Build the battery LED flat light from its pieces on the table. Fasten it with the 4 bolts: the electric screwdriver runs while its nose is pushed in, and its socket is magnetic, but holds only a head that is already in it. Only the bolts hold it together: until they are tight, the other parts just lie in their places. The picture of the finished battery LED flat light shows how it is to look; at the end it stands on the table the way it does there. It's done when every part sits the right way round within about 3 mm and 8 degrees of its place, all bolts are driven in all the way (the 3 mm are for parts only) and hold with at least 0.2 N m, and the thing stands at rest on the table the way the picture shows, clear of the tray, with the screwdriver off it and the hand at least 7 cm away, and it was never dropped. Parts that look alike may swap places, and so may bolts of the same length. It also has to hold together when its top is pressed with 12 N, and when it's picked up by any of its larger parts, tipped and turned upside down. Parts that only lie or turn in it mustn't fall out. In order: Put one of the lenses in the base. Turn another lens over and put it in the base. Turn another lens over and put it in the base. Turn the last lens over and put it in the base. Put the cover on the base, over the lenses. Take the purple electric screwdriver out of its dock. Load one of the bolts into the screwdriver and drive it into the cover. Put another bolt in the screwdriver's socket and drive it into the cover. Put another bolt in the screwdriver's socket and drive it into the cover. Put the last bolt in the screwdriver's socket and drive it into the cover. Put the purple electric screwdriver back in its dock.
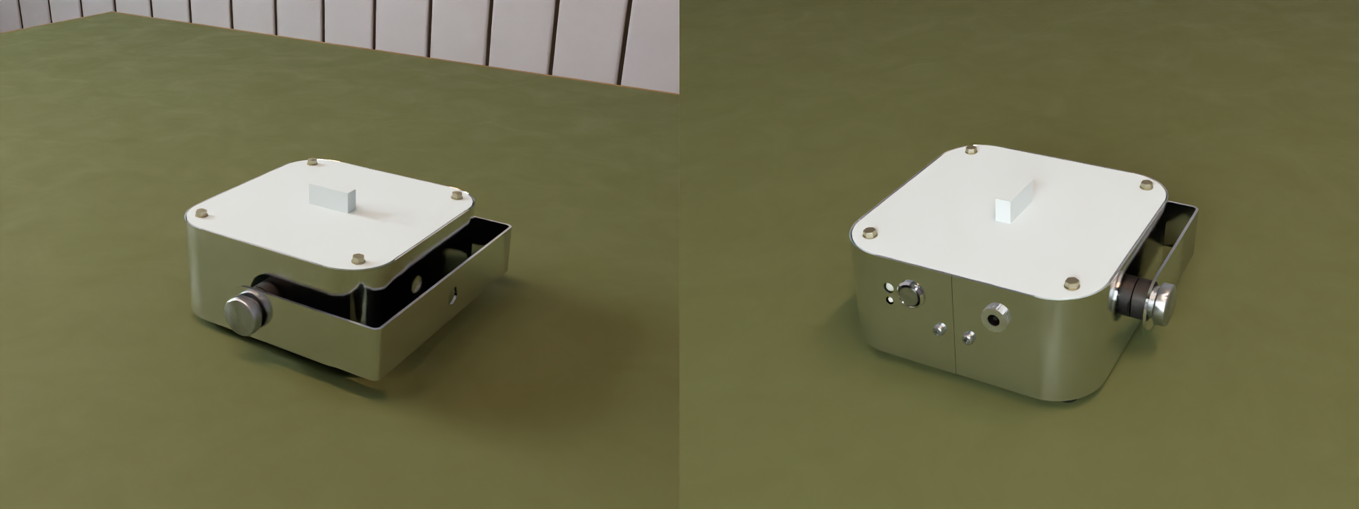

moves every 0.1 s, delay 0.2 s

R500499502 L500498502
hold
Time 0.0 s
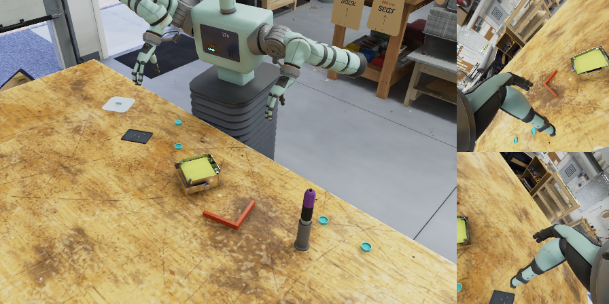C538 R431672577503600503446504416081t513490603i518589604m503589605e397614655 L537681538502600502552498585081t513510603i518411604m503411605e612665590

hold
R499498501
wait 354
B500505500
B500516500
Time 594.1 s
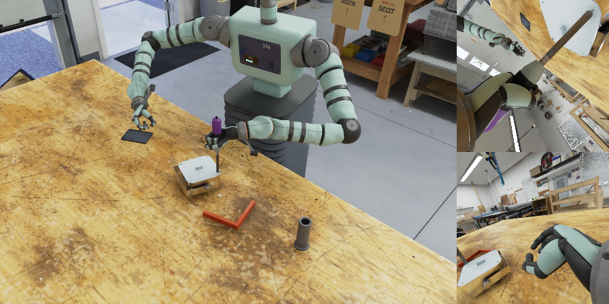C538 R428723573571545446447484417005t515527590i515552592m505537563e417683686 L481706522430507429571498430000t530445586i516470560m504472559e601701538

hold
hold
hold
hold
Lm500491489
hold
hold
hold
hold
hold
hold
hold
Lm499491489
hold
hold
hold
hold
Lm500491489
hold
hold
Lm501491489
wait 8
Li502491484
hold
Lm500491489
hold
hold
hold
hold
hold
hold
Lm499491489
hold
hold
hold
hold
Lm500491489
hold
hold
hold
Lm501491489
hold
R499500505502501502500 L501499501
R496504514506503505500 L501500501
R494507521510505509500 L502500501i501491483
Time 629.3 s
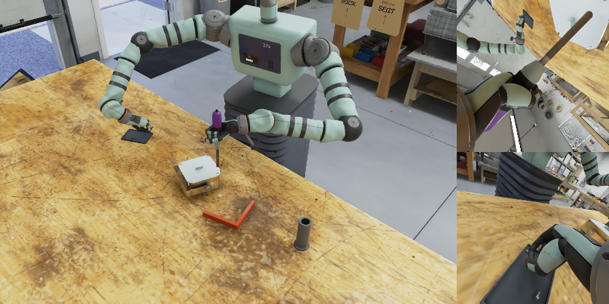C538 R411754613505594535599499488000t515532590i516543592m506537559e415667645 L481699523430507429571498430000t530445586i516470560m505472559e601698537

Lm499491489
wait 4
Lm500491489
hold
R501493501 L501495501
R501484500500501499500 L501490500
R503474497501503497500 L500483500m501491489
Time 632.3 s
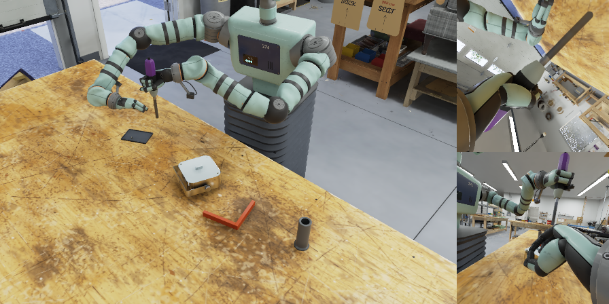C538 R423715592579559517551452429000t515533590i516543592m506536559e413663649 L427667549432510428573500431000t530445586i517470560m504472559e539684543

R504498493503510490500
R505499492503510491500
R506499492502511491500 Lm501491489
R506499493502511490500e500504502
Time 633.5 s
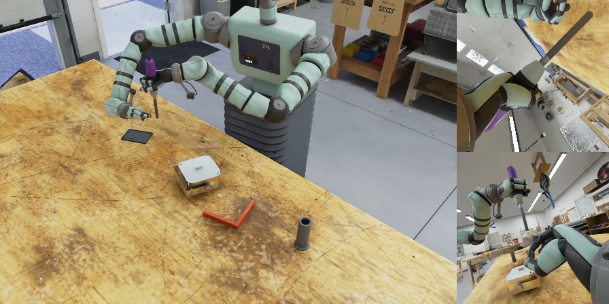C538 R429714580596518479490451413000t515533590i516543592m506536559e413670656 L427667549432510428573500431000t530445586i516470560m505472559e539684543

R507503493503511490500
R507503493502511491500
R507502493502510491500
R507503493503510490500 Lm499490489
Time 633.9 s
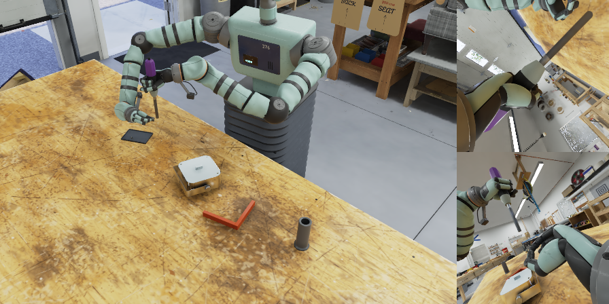C538 R431716575593505464470458415000t515533590i516543592m506536559e413672658 L427667549432510428573500431000t530445586i517470560m505472559e539684543

R507503493502510491500
R507503493502510491500
R508502493503510491500
R508501492503510491500
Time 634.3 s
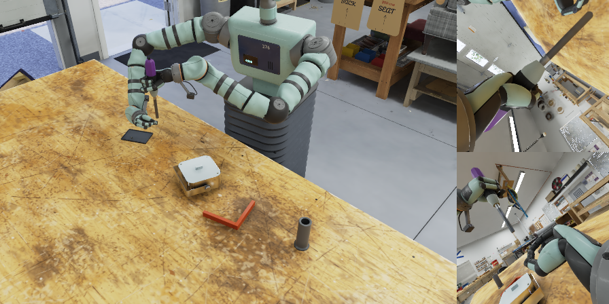C538 R433717571587493451452466419000t515533590i516543592m506536559e413675659 L427667549432510428573500431000t530445586i517470560m504472559e539684543

R507501491502510491500
R508502490502509491500
R509502489502509491500
R509501489502510491500
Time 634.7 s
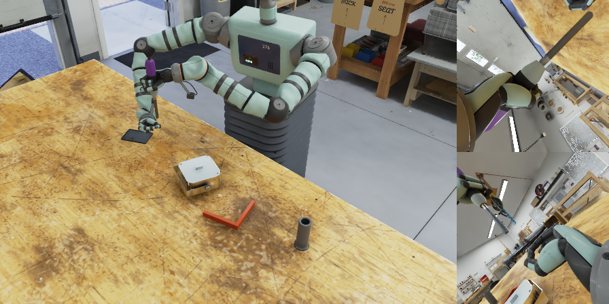C538 R435718567577483438436477427000t515533590i516543592m506536559e414679660 L427667549432510428573500431000t530445586i517470560m504471559e539684543

R509501489502510491500t500501500e504508492 Lm500490489
R509500490502509492500
R509500491502507493500
R506500493502506495500
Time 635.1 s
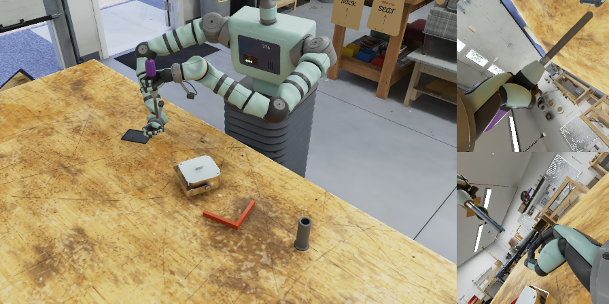C538 R438719561564475428424489436000t515533590i516542592m506536559e415683658 L427667549432510428573500431000t530445586i517470560m504471559e539684543

R505500495501504497500 Lm501490489
R503499497500502498500
R501498499500501499500
hold
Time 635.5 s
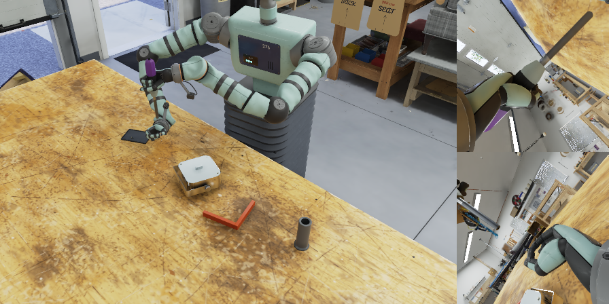C538 R439720557557473423419495442000t515533590i516542592m506536559e417686656 L427667549432510428573500431000t530445586i517470560m505472559e539684543

R502498501
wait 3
Lm499490489
hold
hold
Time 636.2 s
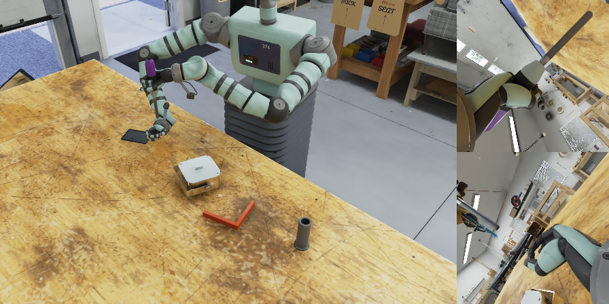C538 R439720557556472422418496442000t515533590i516542592m506536559e417686656 L427667549432510428573500431000t530445586i517470560m505471559e539684543

hold
hold
hold
Li501491483
hold
hold
hold
hold
Lm501490489
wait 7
Lm500490489
hold
hold
L502498501m499490489
L503500502499499500500
L504503504498498500500
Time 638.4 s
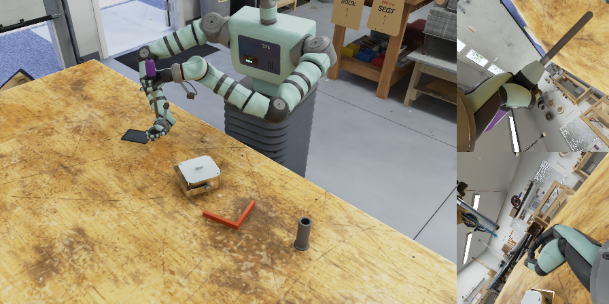C538 R439720557556472422418496442000t515534590i516542592m506536559e417686656 L427667549432510428573500431000t530445586i516470560m505472559e539684543

L505510507497497501500t499491494
L506516509495495502500i502491484
L507518510493494502500
L507518510492493502500
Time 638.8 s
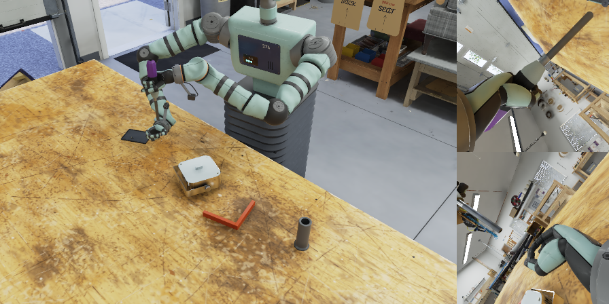C538 R439720557556472422418496442000t515534590i516542592m506536559e417686656 L428670551434507426574498433000t530445586i516470560m504471559e540687545

L506515507495495501500
L504510502498498501500m501490489
L503506500
L502504500
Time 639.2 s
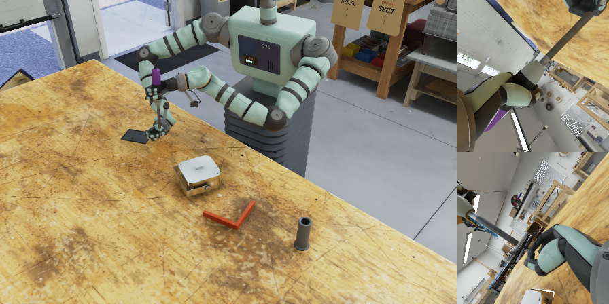C538 R439720557556472422418496442000t515534590i516542592m506536559e417686656 L431678554440498420580494440000t531445586i517470560m504472559e540697551

hold
L502498501
Lt497492495
hold
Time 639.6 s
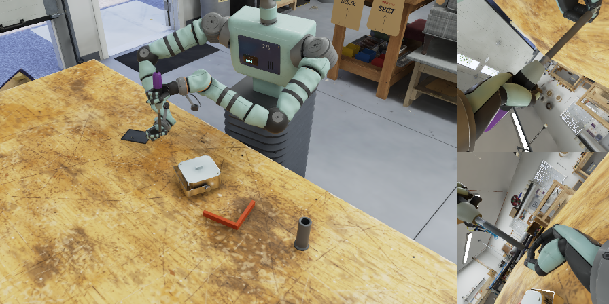C538 R439720557556472422418496442000t515534590i516542592m506536559e417686656 L431680554440497420580494441000t531445585i517470560m505472559e541699551

hold
hold
hold
hold
Lm499490490
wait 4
Lm500491489
hold
hold
hold
Li501491483
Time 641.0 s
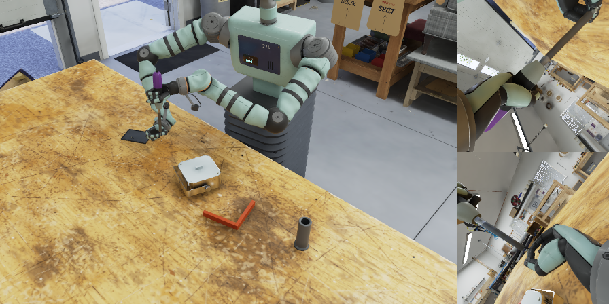C538 R439720557556472422418496442000t515534590i516542592m506536559e417686656 L431680554440497420580494441000t530445586i516470560m504471559e541699551

Lm501490489
hold
hold
L501500500
L501502500500499500500
L502501500
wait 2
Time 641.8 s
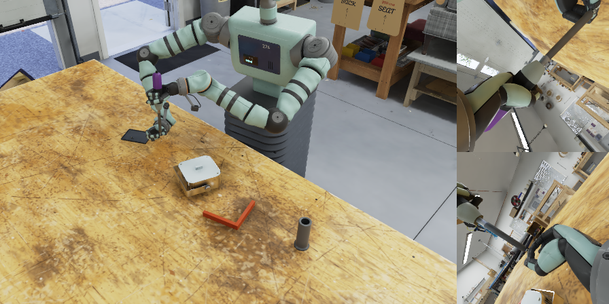C538 R439720557556472422418496442000t515534590i516542592m506536559e417686656 L431681554441496419581494441000t530445586i516470560m505471559e541700552

hold
Lt498493495
hold
Lm500491489
L502498500
L502499500
L502500500
hold
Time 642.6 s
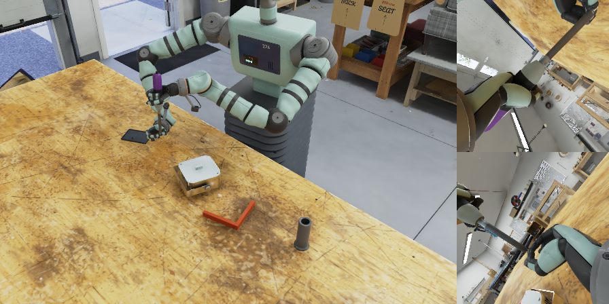C538 R439720557556472422418496442000t515534590i516542592m506536559e417686656 L431681553441496419581494441000t530445585i516470560m505472559e542700552

L501499500
hold
R501497500
L502497501m499490489
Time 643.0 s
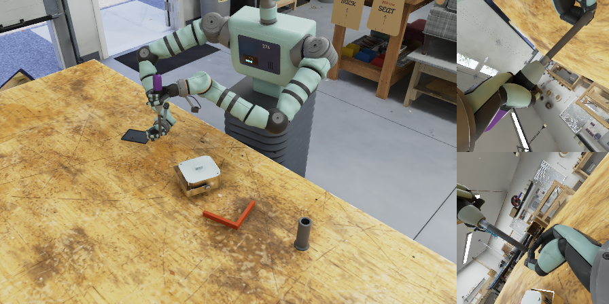C538 R439720557556472422418496442000t515533590i516542592m506536559e417686656 L431682553441496419581494441000t530445585i516470560m505472559e542700552

L502494501
L502492501
L502492501501500499500
L502493501
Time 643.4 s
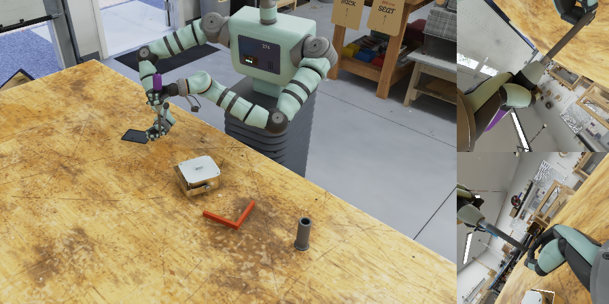C538 R439719557556472422418496442000t515533590i516542592m506536559e417686656 L431681553441496419581494441000t530445585i516470560m504471559e542700552

R502499501t500501499 Lm501491489
Li502491484
hold
hold
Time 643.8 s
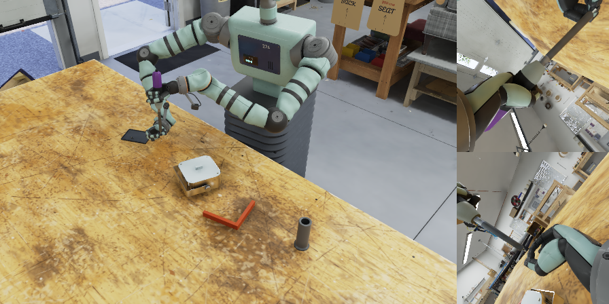C538 R439720557556472422418496442000t515533590i516542592m506536559e417686656 L431680554441497419581494441000t530445585i516470560m504472559e541699551

hold
hold
hold
hold
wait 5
